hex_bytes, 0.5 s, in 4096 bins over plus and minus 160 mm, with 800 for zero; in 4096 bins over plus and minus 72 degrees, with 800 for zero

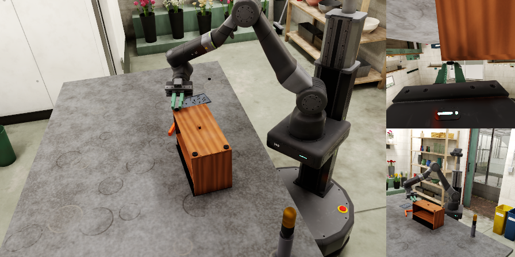R -119 667 1076, -11 27 -96, 99 1 -11, 17. Base. Camera 867, -5 59 81, 100 8 0

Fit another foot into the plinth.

8257FC810800800800FED800800800
